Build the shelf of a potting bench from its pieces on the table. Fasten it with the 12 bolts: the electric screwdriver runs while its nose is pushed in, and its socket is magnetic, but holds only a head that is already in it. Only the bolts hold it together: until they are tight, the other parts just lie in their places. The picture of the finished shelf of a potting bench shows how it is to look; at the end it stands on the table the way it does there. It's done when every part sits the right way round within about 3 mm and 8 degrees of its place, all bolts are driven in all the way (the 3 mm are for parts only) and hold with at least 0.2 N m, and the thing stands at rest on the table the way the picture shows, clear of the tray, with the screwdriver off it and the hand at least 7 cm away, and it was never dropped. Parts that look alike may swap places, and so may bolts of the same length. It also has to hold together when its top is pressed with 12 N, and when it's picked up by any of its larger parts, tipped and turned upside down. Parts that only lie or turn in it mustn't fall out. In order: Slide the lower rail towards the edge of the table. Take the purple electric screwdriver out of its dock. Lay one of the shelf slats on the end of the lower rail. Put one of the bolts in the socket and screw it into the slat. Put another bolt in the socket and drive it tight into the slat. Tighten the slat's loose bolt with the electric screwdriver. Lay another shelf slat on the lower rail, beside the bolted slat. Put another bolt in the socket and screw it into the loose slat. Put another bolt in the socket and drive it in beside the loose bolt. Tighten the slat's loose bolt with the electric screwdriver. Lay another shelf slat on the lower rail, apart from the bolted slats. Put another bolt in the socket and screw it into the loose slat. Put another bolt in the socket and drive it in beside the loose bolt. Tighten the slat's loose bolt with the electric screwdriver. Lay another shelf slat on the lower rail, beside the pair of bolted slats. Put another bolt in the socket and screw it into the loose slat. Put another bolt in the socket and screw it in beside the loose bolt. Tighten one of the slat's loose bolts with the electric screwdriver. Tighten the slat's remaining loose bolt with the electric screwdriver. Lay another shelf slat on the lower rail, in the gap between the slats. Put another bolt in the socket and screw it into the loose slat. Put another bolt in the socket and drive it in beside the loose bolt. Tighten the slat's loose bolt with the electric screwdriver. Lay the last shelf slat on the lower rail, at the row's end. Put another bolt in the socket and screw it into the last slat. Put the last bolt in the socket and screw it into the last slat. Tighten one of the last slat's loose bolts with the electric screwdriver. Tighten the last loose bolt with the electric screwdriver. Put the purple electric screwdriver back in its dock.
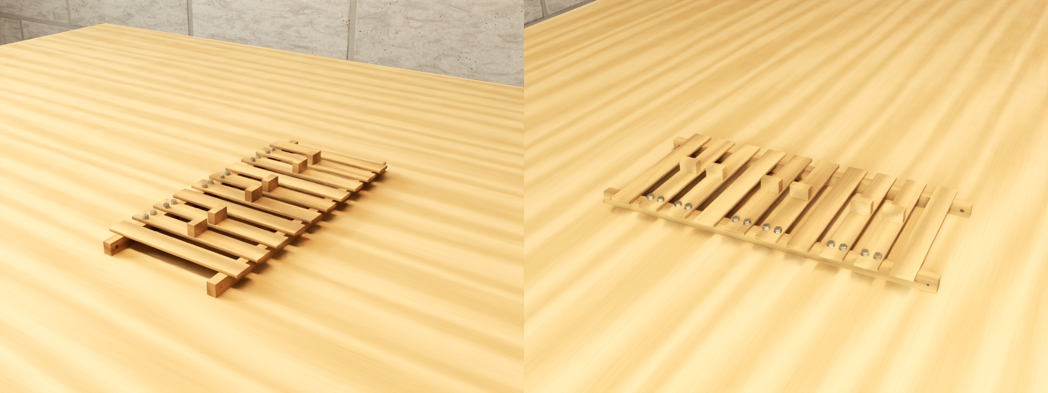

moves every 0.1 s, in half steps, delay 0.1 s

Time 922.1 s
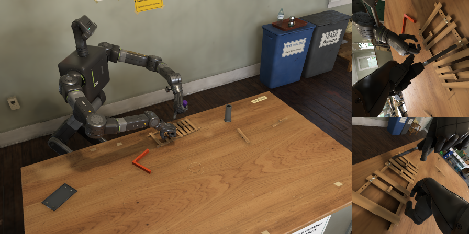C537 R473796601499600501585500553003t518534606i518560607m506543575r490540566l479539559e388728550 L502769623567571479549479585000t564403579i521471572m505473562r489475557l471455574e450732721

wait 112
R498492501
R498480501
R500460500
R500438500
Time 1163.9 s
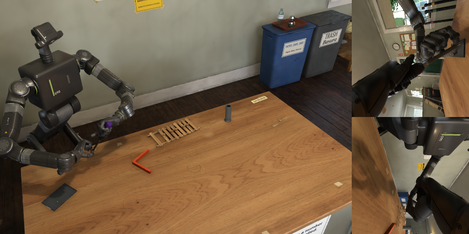C537 R375777558566558548460472587000t517540607i519551609m506545563r490543556l478541551e282743531 L396746543501538408587545519000t564404579i521471572m505473562r489475557l471455574e406750665

R503496501518474499500 L489492502482526501500
R501496502517474497500 L488494503482526501500
R501496502515474498500 L489494504485524502500
R501496502512478497500 L490494503487522501500
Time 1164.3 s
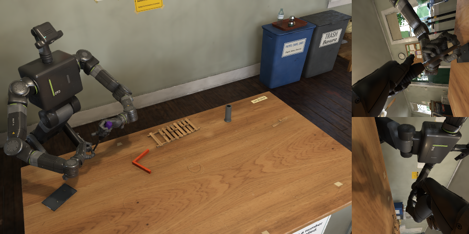C537 R375777559557551565446463576000t517540607i519551608m506545563r490543556l478541551e293746534 L394745543485528405588547500000t564404579i521471572m505473562r489475557l471455574e402750659

R502496503506486499500 L492494502491514501500
hold
hold
R499494503500500500500
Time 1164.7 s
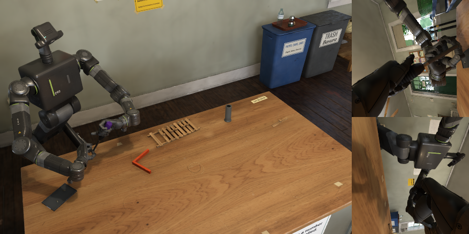C537 R375776559550546573438460567000t517540607i519551608m506545563r490543556l478541551e300746536 L392744543474522406587547487000t564404579i521471572m505473562r489475557l471455574e400749654

hold
Rt503517488
Rt502515490i503487490
R500498504t502514491i503488491m500499501
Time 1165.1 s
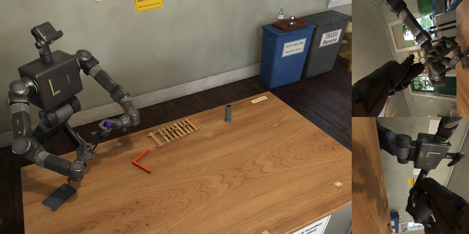C537 R375776559550546573438460567000t518541606i519549607m506545563r490543556l478541551e300746536 L392744543474522406587547487000t565404579i521471572m505473562r489475557l471455574e400749654

Rt501507495i501495495m500500502r500498502l500500501
R500498504t500498499i499505499m500500505r500499503l501498506
Rt500493501i499510500m500499510r500498506l501498507
Ri499510501
Rt500494501l500500504
R499498503m500500502r500500502l500500502
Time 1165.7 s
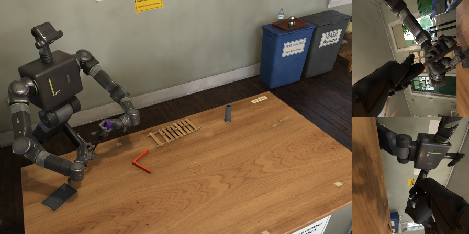C537 R375776559550546573438460567000t518536607i519558607m506544572r490541562l479539558e300746536 L392744543474522406587547487000t565404579i521471572m505473562r489475557l471455574e400749654

Rm500500501r500500502 L500496504
Rr500500502
Rr500500502
Rr500500502
Rt500501500
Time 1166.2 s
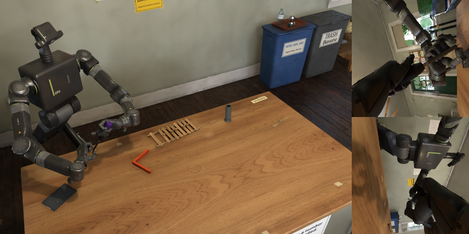C537 R375776559550546573438460567004t518533607i518560608m506544574r490540565l479539560e300746536 L392744543475521406587547487000t565404579i521471572m505473562r489475557l471455574e400749655

hold
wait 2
B502502503
B509509515
B520520531
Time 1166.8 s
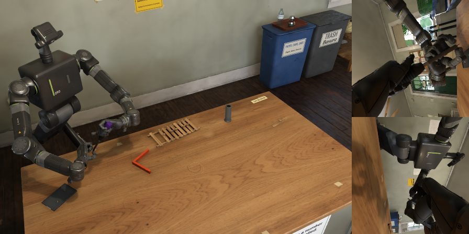C537 R375776559550546574438460567003t518534607i518560608m506544574r490540566l479539560e301746536 L392744543475521406587547487000t565404579i521471572m505473562r489475557l471455574e401749655

B531531547
B538539559
B541543566
B540542565
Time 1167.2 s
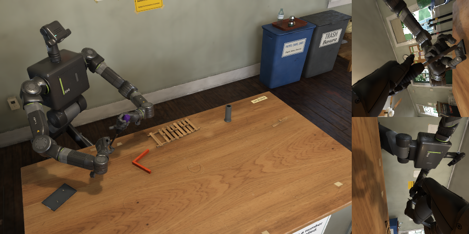C537 R402776571541546579430460559003t518534607i518560608m506544574r490540566l479539560e331746540 L421744558487521403588547499000t565404579i521471572m505473562r489475557l471455574e415749670

B537539559
B531531548
B521520532
B509509516
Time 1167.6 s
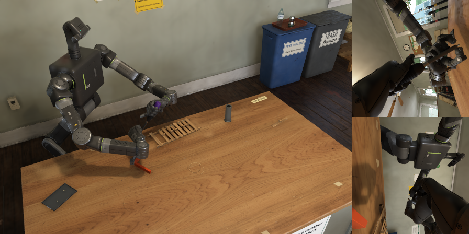C537 R437776594526546585421459546003t518534607i518560608m506544574r490540566l479539560e371746550 L458744584503521402587548513000t565404579i521471572m505473562r489475557l471455574e433749693

hold
hold
hold
hold
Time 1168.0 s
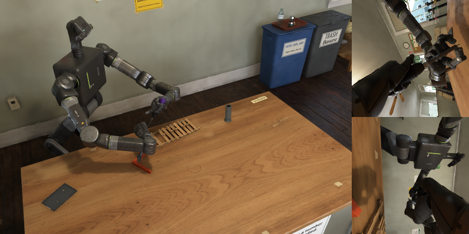C537 R441776598524546585420460544003t518534607i518560608m506544574r490540566l479539560e377746552 L461744588506521402587547515000t565404579i521471572m505473562r489475557l471455574e435749697

hold
hold
hold
hold
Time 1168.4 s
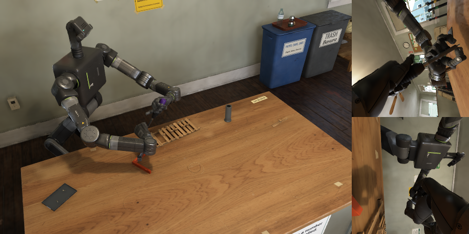C537 R442776598524546586420460544003t518534607i518560608m506544574r490540566l479539560e378746553 L463745588506521402587547516000t565404579i521471572m505473562r489475557l471455574e435749697

hold
hold
hold
hold
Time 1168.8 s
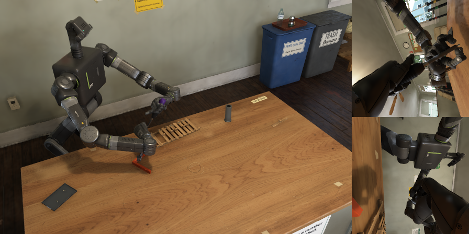C537 R441776598524546586420460544003t518534607i518560608m506544574r490540566l479539560e377746552 L462744588506521403587547516000t565404579i521471572m505473562r489475557l471455574e435749697

hold
hold
hold
hold
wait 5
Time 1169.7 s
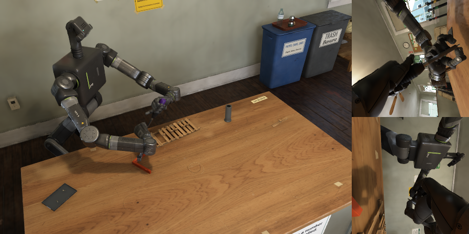C537 R441776598524546585420460544003t518534607i518560608m506544574r490540566l479539560e377746552 L462744588506521403587547516000t565404579i521471572m505473562r489475557l471455574e435749697

hold
hold
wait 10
R496500500 L500492504
R491506496 L507482505
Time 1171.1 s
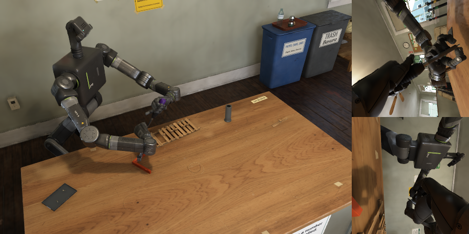C537 R441776598524546586420460544003t518534607i518560608m506544574r490540566l479539560e377746552 L462744588506521403587547516000t565404579i521471572m505473562r489475557l471455574e435749697

R488506486498502501500 L513478506504498500500
R488496475498506504500 L514484513512494497500
R496488472496514509500 L514492520521490492500
R507494484494522517500 L514496529529486490500
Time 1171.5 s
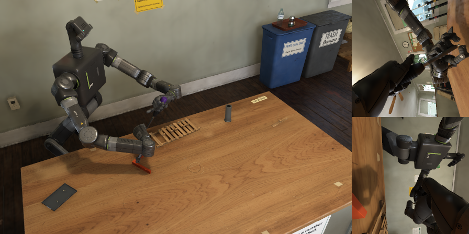C537 R440777595525547585421459546003t518534607i518560608m506544574r490540566l479539560e375746551 L465742589508524403587546519000t565404579i521471572m505473562r489475557l471455574e436747698

R516504500491530521500 L514500536533482490500
R520508507492532523500 L513504539535480489500
R518510508491532521500 L512504537532478488500
R519510505490532522500 L513502534530476487500
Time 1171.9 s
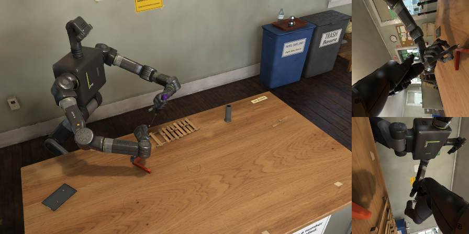C537 R443778593533555577436452561003t518534607i518560608m506544574r490540566l479539560e371746548 L468744595520543412586534537000t565404579i521471572m505473562r489475557l471455574e441742709

R519510505490534522500e477494484 L516504535529474486500
R521508504492534523500 L517506537526472485500
R522508506492532523500 L518506538522470482500
R522508506490532522500 L519506540518468483500
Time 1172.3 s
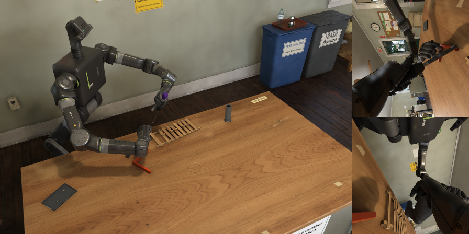C537 R447781593539565565460448575003t518534607i518560608m506544574r490540566l479539560e366746545 L472746602540556427581517557000t565404579i521471573m505473562r489475557l471455574e445734719

R520508507490532522500 L520506542514468480500
R520508507490534522500 L519510545511468480500
R520508507491532521500 L518514547505470476500
R523508508491532521500e496484489 L521514552499470475500
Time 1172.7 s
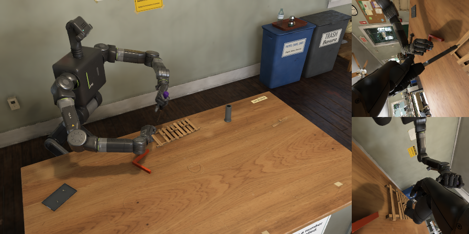C537 R452784593541575552485449585003t518534607i518560608m506544574r490540566l479539560e363745543 L477748610561555444568500574000t565404579i521471573m505473562r489475557l471455574e446725729

R524508505492532523500 L524516558494472473500
R524510505491534524500 L528518560487476470500
R523510508490532522500 L527524558486484471500
R521510509490532522500 L525532548486488476500
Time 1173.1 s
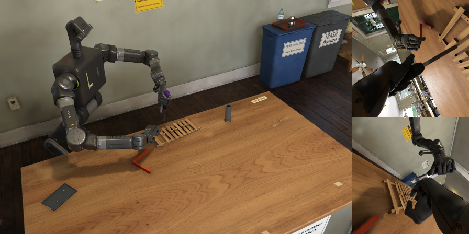C537 R456786593538584539512454588003t518534607i518560608m506544574r490540566l479539560e363742542 L483751621580541455552493585000t565404579i521471573m505473562r489475557l471455574e443731738

R523508508490532522500 L519536533490494483500
R522510506490534522500 L510540517
R522510506490534522500 L501530506498500497500
R523510508491532521500 L498514501
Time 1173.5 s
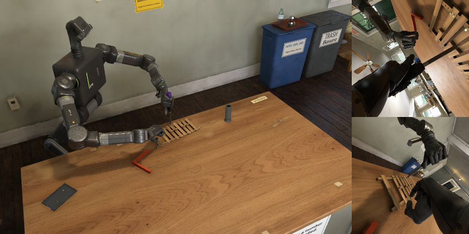C537 R461789594531592525538464585003t518534607i518560608m506544574r490540566l479539560e366738541 L488758628586527457547493588000t565404579i521471573m505473562r489475557l471455574e436742744

R525510507492532523500e540460505
R525510507491532524500 L498498501
R525510504490532522500
R525510504490532522500
